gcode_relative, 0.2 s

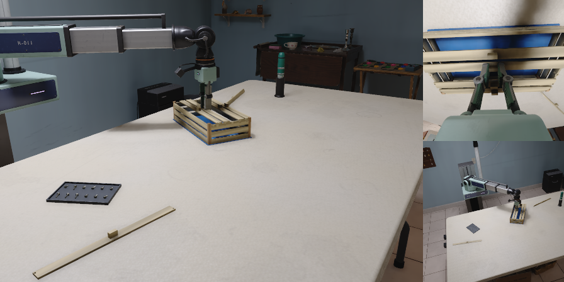R 629 463 89, 0 1 -100, -87 49 0, 17. Base. Camera 1404 -630 449, -53 77 -35, 82 57 -1

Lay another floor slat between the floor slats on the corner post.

G91 G1 X0.0 Y0.0 Z0.0 A0.0 B0.0 C0.0 S32.0
